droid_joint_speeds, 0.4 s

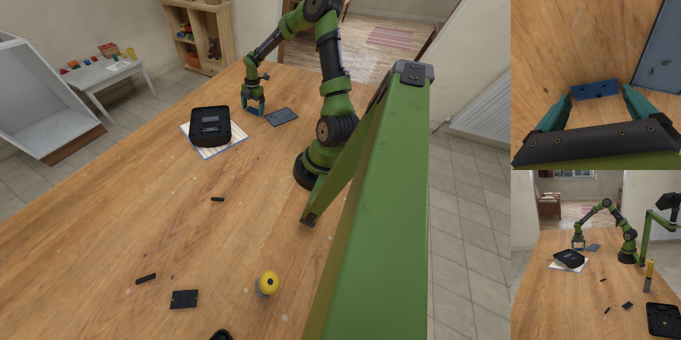R joints 49 42 28 97 -41 55 -106, 398 -212 20, 0 0 -100, -99 13 0, 93. Camera 16 436 537, 29 -51 -81, -87 -49 0

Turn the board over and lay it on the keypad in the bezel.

[-0.01, 0.03, -0.01, 0.00, -0.01, -0.03, 0.02, 0.01]
